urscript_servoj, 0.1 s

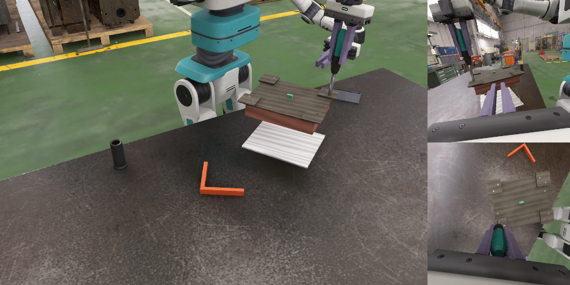R joints 107 6 -101 53 -74 96 139, 568 -73 323, 0 -7 -100, -100 6 0, 27. L joints 26 42 -35 90 -51 65 -85, 448 70 220, -1 -99 -14, -100 1 0, 13. Torso joints 405. Base. Camera 1045 -1125 802, -56 58 -59, 72 69 0
servoj([1.8702, 0.1124, -1.7595, 0.9318, -1.2877, 1.6798, 2.4258]) # right
rq_move(202) # right
servoj([0.4612, 0.7259, -0.6077, 1.5657, -0.8974, 1.1417, -1.4805]) # left
rq_move(230) # left
set_torso([0.405])
set_base([0.000, 0.000, 0.0000])

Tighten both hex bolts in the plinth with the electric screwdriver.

servoj([1.8688, 0.1127, -1.7579, 0.9287, -1.2844, 1.6811, 2.4234]) # right
rq_move(255) # right
set_base([0.000, 0.000, -0.0004])
